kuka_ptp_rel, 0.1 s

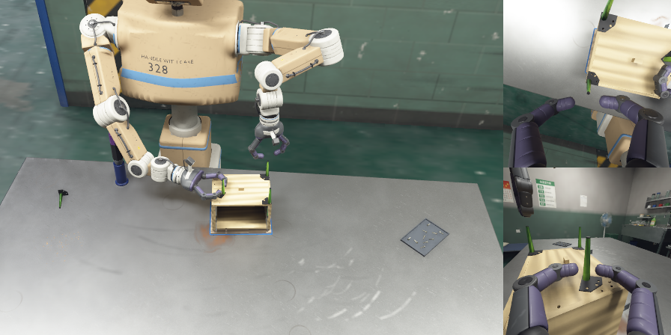R joints 58 -13 -145 42 53 -4 -174, 426 193 160, 34 94 0, 94 -34 0, 24, tips 0 -21 130, 0 20 131. L joints 121 48 -121 124 -75 12 -88, 326 330 225, -1 4 -100, 34 -94 -4, 33, tips 0 25 130, 0 -25 131. Torso joints 533. Base. Camera 1726 316 1416, -75 -2 -66, -5 100 3

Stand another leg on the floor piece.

R: PTP_REL {A1 1.12, A2 0.36, A3 0.12, A4 1.94, A5 -0.40, A6 -0.72, A7 0.26}
R: GRIP(24.7)
L: GRIP(33.4)
